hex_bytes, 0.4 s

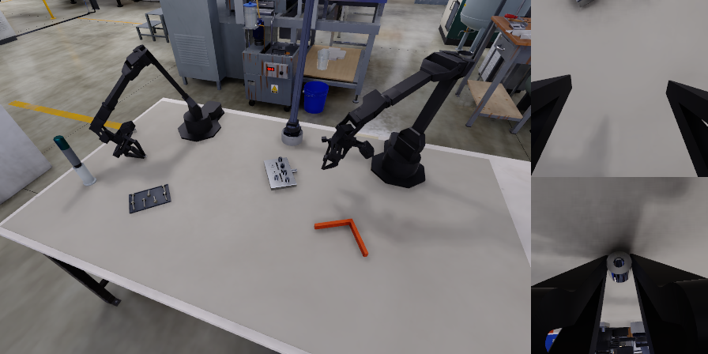R -564 722 871, 62 78 6, -7 -2 100, 15. L 210 626 699, -30 95 10, 34 0 94, 66. Camera 738, -1 71 71, 100 2 0

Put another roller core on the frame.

78E8047837DD8247FBD70800800800800800800000
